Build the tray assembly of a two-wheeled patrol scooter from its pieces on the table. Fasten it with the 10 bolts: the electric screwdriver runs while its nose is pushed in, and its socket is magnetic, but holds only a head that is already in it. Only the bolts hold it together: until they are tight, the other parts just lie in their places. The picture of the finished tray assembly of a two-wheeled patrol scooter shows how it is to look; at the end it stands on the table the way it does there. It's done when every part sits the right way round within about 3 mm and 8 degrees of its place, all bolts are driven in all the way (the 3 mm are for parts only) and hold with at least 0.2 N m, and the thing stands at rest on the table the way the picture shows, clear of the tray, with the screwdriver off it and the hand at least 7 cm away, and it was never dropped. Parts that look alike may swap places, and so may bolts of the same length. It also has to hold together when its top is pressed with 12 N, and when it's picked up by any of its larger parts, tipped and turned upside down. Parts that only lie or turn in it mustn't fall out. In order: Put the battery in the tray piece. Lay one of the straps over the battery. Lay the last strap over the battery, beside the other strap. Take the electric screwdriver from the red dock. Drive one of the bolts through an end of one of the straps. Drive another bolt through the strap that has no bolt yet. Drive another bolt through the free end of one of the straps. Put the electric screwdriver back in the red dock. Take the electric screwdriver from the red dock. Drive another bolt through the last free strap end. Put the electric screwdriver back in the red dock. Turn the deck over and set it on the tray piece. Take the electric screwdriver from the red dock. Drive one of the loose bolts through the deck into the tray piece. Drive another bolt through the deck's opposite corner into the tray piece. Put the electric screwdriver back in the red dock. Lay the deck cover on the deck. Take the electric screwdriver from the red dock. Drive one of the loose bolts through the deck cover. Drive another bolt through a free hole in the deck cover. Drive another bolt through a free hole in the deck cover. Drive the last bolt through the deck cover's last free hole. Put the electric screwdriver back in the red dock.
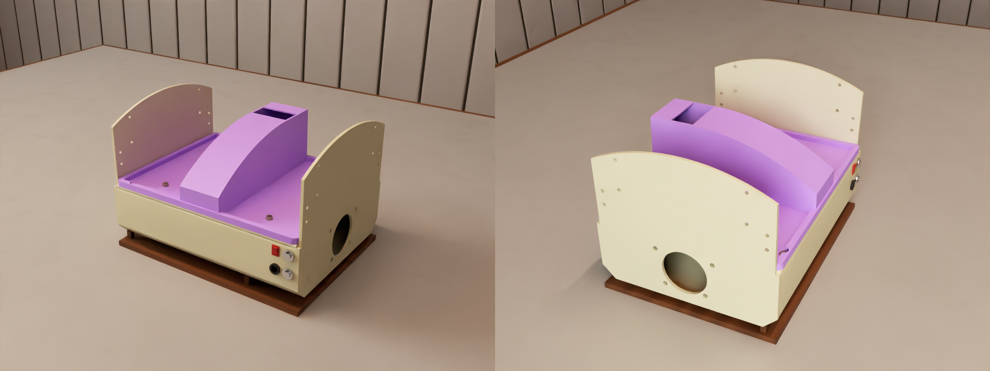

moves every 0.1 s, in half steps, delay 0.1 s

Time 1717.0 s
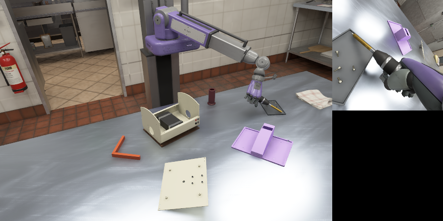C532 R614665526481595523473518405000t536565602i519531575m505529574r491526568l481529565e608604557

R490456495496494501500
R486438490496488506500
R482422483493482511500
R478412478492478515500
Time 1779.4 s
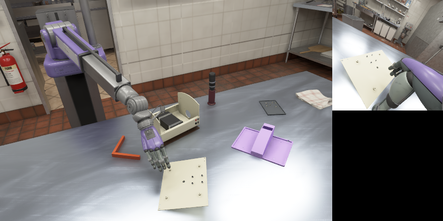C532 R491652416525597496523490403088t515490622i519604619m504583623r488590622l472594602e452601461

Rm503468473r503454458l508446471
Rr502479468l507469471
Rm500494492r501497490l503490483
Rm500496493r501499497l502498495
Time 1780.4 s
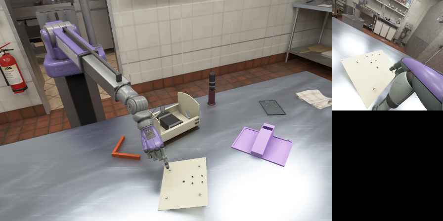C532 R491652416525597496524490403063t515491622i515602619m506537587r491532579l481532571e452601461

Rt500510500i500491502
Rt500510500i500490502
Rt500511500
Rt500511500i500495501
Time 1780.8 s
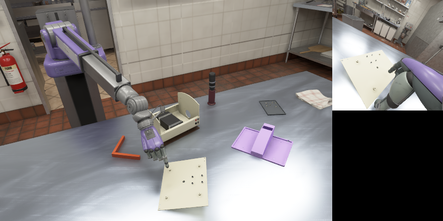C532 R491652416525597496524490403046t515503622i515591622m506537587r491532578l481532570e452601461

Rt500509500i500494501
Rt500506500i500492501
Rt500504500i500490501
Rt500504500i500491500
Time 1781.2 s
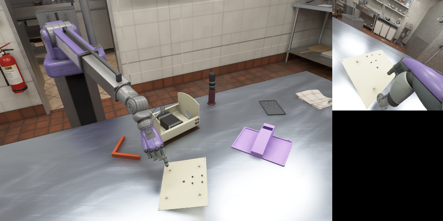C532 R491652416525597496524490403031t515514622i516583623m506537587r491532578l481532570e452601461

Rt500504500
Rt500504500
Rt500499500i499499500
Rt500500499
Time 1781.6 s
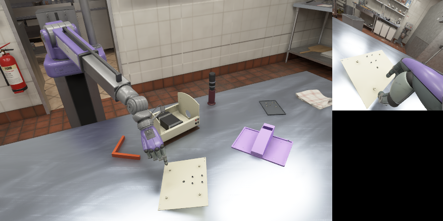C532 R491652416525597496524490403023t515519622i516576623m506537587r491532578l481532570e452601461

Rt500501500
Rt500503500i500496500m500499499
Rt500508499i501491499m500498496r500499496l501500497
Rt500509498i501490499m500498496l502499496
Rt500499500i500503500m500501501r500500501l501500501
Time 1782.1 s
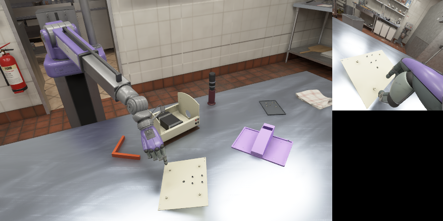C532 R491652416525597496524490403015t515523621i516570622m506535585r491531576l482532569e452601461

Rr500500502l500501502
hold
Rr500500501l500501502
hold
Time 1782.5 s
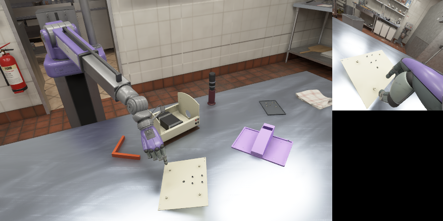C532 R491652416525597496524490403020t515520622i515574623m506537587r491531579l481532571e452601461

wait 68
R498498501t500502500
R501506502t500505500i500497500
R505518503t500505500i500496500
R510532503503500501500t500504500
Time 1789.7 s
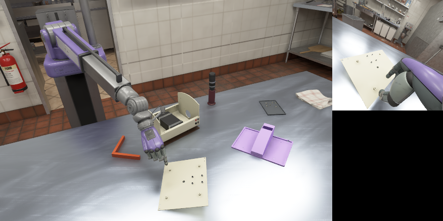C532 R492654416525597496523490403015t515524622i515572623m506537587r491531579l481532571e453603461

R513542502t500504500i500498500
R511542502i500497500
R509536501t500503500
R506524500i500497500
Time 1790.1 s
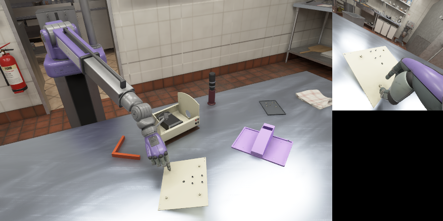C532 R494662416524597497524492403010t515528622i516568623m506537587r491531579l481532571e456610461

R503514501i500499500r500500499l501500500
R501506502t500507498i500494499m500499497r500499496l501499498
Rt501509498i501492499m500498496l502499496
R498498501m500498496r500499496
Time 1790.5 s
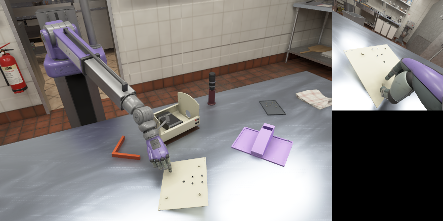C532 R495665416524597497524491403001t516534621i516563622m506536584r492531576l482532568e456612461

Rt500505499i500496499m500498496r500499496l502500496
Rt499493502i499506501m500501504r500501503l500501502
Rr500501503l500500504
Rl499501505
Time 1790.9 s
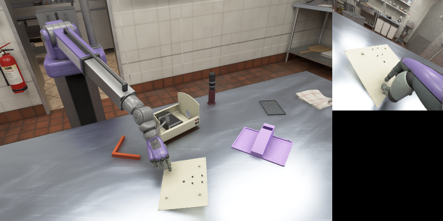C532 R495665416524597497524491403003t515532621i515565623m506535586r492531577l483532568e456612461

hold
hold
R498498501
R498500501
R498502501
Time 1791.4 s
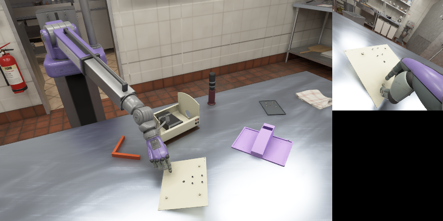C532 R495665416524597497524492403007t515529622i515566623m506536587r492531578l482532570e456612461

R499504503
R501506502
R500506500
R500504500
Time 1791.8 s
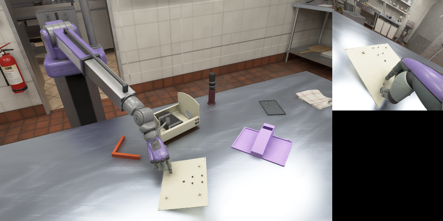C532 R496666416524597497524492403007t515529622i515566623m506536587r492531578l482532570e457613461

R498498501
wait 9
Rt500503500i500497500
hold
Rt501509497i501491498m500500498r500499498l501500499
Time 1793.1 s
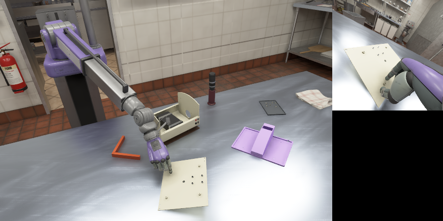C532 R496666416524597497524492403005t515530622i515564623m506536587r492531578l482532570e457613461

Rt502517494i503483496m500498496r500499496l501499496
Rt502522491i503478493m500498496l502499496
Rt501513495i502486495m500498496r500499496l502499496
Rt500507499i501493498m500498496r500499496l502500496
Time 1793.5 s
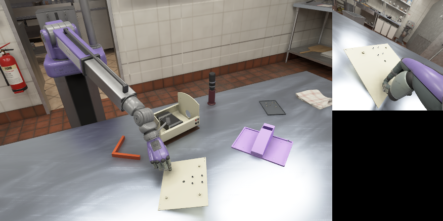C532 R495666416524597497524491403000t517543618i517552620m506535583r492530574l483531566e457613460

Rt498495504i499506502m500501503r500501503l500501502
Rt499493503i500501500m500502504l499501506
Rt499498503i500499500
Rt500504499i501494498m500501501
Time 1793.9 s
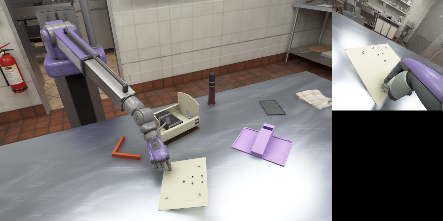C532 R496666416524597497524491403000t515538622i517553620m506536586r492531577l482532569e457613461

Rt501508497i502491497m500499497r500499497l500500499
R498494501t500508496m500498496r500499496l501500497
R498496501t500505498i501494498m500498496r500499496
Rm500498496r500499496l501500497
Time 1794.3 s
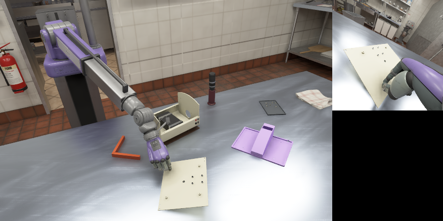C532 R496666416524597497524491403000t516541620i518549619m506535584r492531575l482532567e457613461

R498504501t500506499i500495498
R498500501i501494498
Rt500507498
hold
Rt500508498
hold
hold
Ri500494498
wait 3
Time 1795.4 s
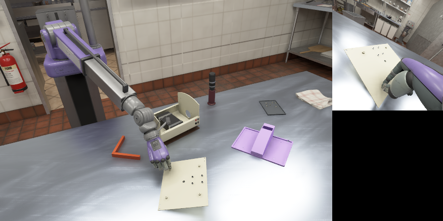C532 R496666416524597497524492403000t515540622i518547618m506535582r492530573l483531565e457613461

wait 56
R498502501i501495498
R496498499503498501500t500506497i500498499m500500499l500500501
R491490499507498502500t500498499i499507502m500501502r499501502l500501502
R489482498510498503500t500491500i498515504m500501504r499501503
R489478498510498503500t500490501i498515504m500501505l500501502
R491482499507498502500i498511502r500501503l500501502
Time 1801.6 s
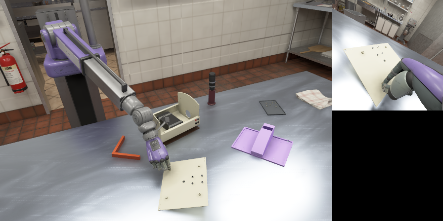C532 R494664416523597502525496403000t515536622i517558621m506536584r491531575l482532566e456610458

hold
Rr500500502l500500502
Rr500500501l500500503
hold
hold
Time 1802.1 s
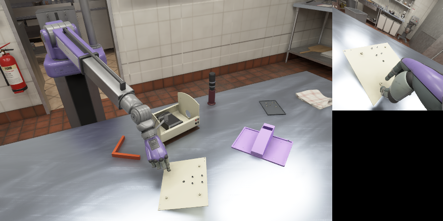C532 R494663415522597504525499403005t515530622i515565623m506536587r491531578l482532570e455609457

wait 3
Rt500498500i500503500
Rt499488502i499514501
Rt499474502i499527499
Rt500466500i500532496
Rt501474498i501525495
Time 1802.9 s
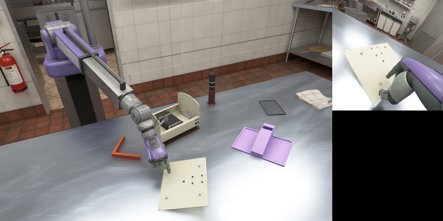C532 R494663415522597504525499403033t514513625i514585623m506536587r491531578l482532570e455609457

Rt501483497
Rt500492498
hold
hold
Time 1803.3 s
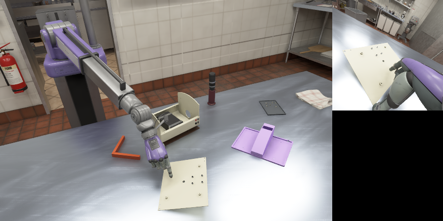C532 R494663415522597504525499403065t515490622i515603618m506536587r491531578l482532570e455609457

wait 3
Rt500503500i500498501
Rt500507500i500495501
Rt500509500i500492502
Rt500510500i500491502
Rt500509498i500492502
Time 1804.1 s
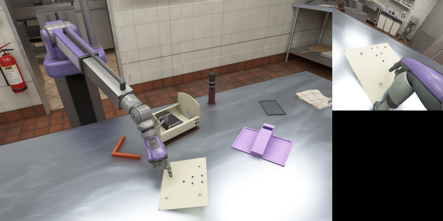C532 R494663415522597504525499403052t515499622i516596620m506536587r491531578l482532570e455609457

Rt500511491i500492497
Rt500511487i499491490
Rt500509488i500490486
Rt501509492i501490487
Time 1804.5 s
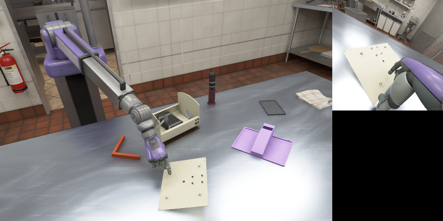C532 R494663415522597504525499403032t515513610i515584613m506536587r491531578l482532570e455609457

Rt502509495i502490493
Rt502510496i502490497
Rt501510497i501491499
Rt500507499
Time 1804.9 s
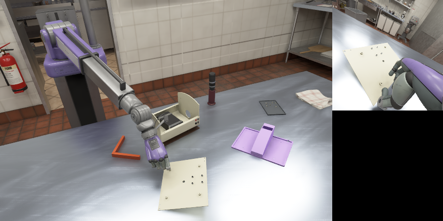C532 R494663415522597504525499403014t517525604i517571606m506536587r491531578l482532570e455609457

Rt500502500i500495500
Rt500501500i500496500
hold
Rt500502500
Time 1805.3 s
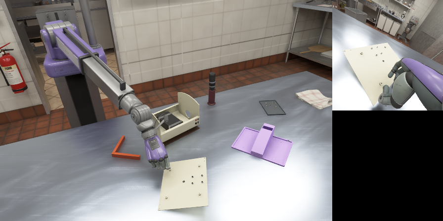C532 R494663415522597504525499403008t517529604i518566605m506536587r491531578l482532570e455609457

Rt500500499i500497498m500500499r500500499
Rt500503498i501494497m500499497r500499496l501499498
Rt501506497i502492496m500498496l501499496
Rt500501501i499502501m500501501r500500501l500500501
Ri499505502r500500502
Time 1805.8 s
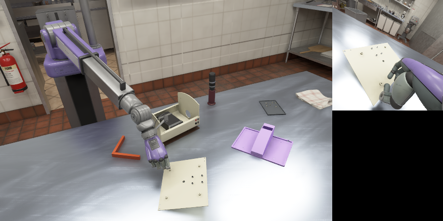C532 R494663415522597504525499403000t518533602i519560603m506535584r491531576l482532568e455609457

Rl500501502
Rl500501501
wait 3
R499500503
R501504502
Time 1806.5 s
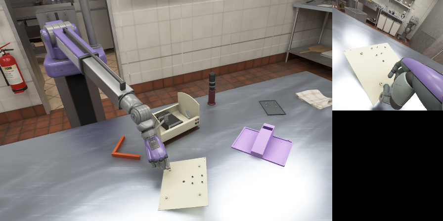C532 R494663416522597504525499403006t517530604i518565605m506537586r491531578l482533570e455609457

R502512499
R504522499
R504526501
R503522501
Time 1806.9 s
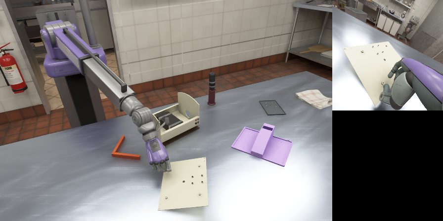C532 R495667415522597504525499403006t517530604i518565605m506537586r491531578l482533570e457612457

R501514502
hold
hold
hold
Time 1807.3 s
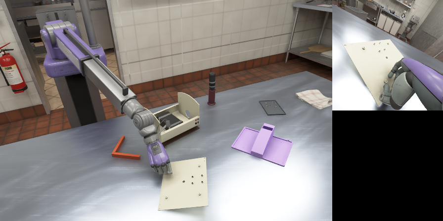C532 R495669415522597504525499403006t517530604i518565605m506537586r491531578l482533570e457614457

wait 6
R498498501
hold
R500502500
hold
R501504502
R499504503
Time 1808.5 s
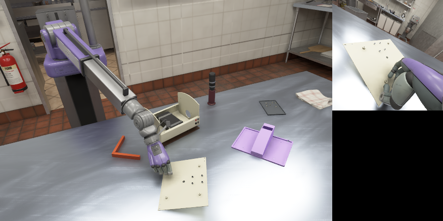C532 R495670415522597504525499403006t517530604i518565605m506537586r491531578l482533570e457615457

R500504500
R500504500
R498498501
hold
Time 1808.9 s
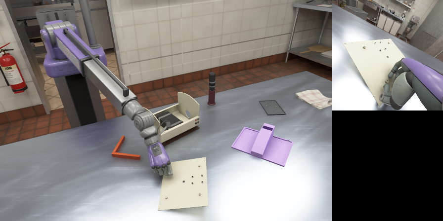C532 R495671415522597504525498403006t517530604i518565604m506537586r491531578l482533570e457616457

Ri499501502
hold
hold
hold
Ri500502501
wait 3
Rt500503500i500498500
Rt500502499i500498499r500500499
Rt501505498i501495498m500499498r500500497l501499498
Rt501508496i501492496m500498496r500499496l501499496
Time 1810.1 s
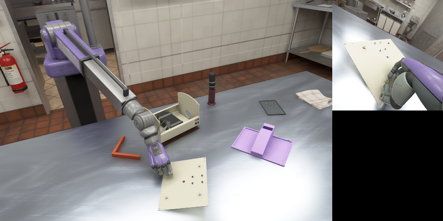C532 R495671415522597504525498403003t517532604i518564605m506537586r491531578l482533570e457616457

Rt501509497i502491496m500498496r500499496l502499496
Rm500498496r500499496l502500496
Rt499496503i499505503m500501503r500501503l500501502
R498500501i498506504m500501503r500501503l499500502
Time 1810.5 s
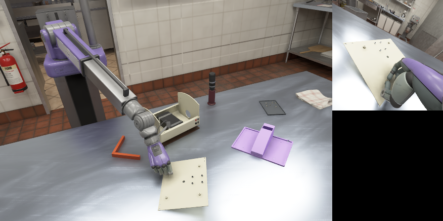C532 R495671415522597504525499403000t518538602i520557601m506534582r492530574l483532565e457616457

Rt499498501i499501502m500502504l499501505
Rt501503498i501495498m500500499r500500499l500500502
Rt501505497i501493497m500499496r500499496l501500498
R498496501t501505498i501494497m500498496l501499496
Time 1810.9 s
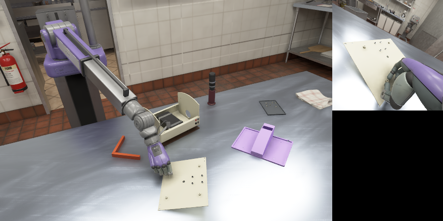C532 R495671415522597504525499403000t518537603i519558603m506536584r492531577l482532569e457616457

Rt500503499i500497499m500498496r500499496
Rt500503499m500499496r500499496l501500498
Rt500503499i501497499m500500497l501500499
Rt500503499m500500499r500500497
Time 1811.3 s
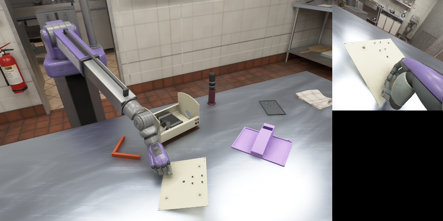C532 R495671415522597504525499403000t518538603i519556603m506534579r492530572l483531564e457616457

R498494501
Rm500500499r500500497l501500499
Rt500503498i500496498m500499497r500500496l501500498
Rt500502500i500497499
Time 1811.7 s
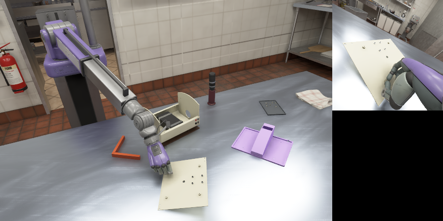C532 R495671415522597504525499403000t518538603i520555603m507534577r492530570l483531562e457615457

Ri500498499m500500499
Rt500501500m500500502r499500500l500500502
Ri500499499m500501503r499500502l500500504
Rm500501504r500500503
Rt501500500m500501504r500501503l500501504
Rm500501504r500501502l500501504
